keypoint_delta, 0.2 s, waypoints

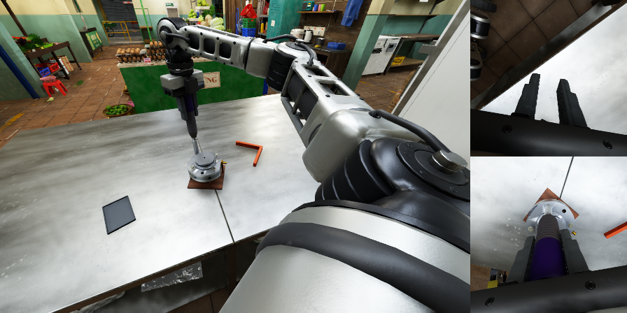R -145 244 502, 0 100 0, 65 0 76, 31. L -457 324 23, 0 100 0, -87 0 50, 24. Base. Head -50 40. Camera 495, 0 64 77, 100 0 0

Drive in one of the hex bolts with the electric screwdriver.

R500509499507499508494499493 L500500500 B500500500 E501500
